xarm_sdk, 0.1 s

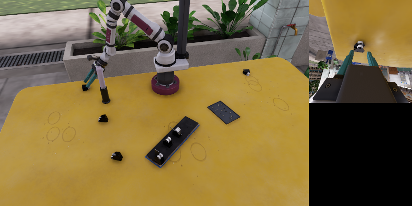R -77 -468 42, 22 -68 -70, 95 30 0, 42. Camera 1053 -237 860, -73 11 -68, 18 98 -2
arm.set_servo_cartesian([-77.0, -468.3, 42.1, 179.7, 45.6, 107.2])
arm.set_gripper_position(449)

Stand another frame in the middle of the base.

arm.set_servo_cartesian([-82.6, -460.1, 30.1, 179.7, 45.5, 106.8])
